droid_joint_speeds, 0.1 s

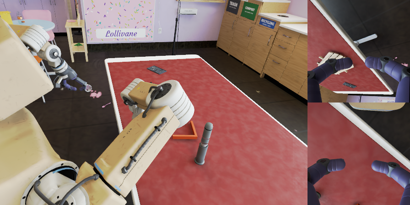R joints 119 6 -118 95 -64 24 87, 392 -120 114, -1 -2 -100, -2 100 -2, 39, tips 0 -28 131, 0 27 130. L joints 131 49 -99 130 -85 7 108, 400 290 241, 42 0 -91, -42 89 -19, 18, tips 0 17 130, 0 -17 131. Torso joints 419. Base. Camera -44 -499 758, 66 50 -56, 63 -77 6

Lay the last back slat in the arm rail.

[0.00, 0.00, 0.00, 0.00, 0.00, 0.00, 0.00, 0.69, 0.000, 0.000, 0.000, 0.000, 0.000, 0.000, 0.00, 0.00, 0.00, 0.00, 0.00, 0.00, 0.00, 0.86, 0.000, 0.000, 0.000, 0.000, 0.000, 0.000, 0.000, -0.007, -0.017, 0.01]
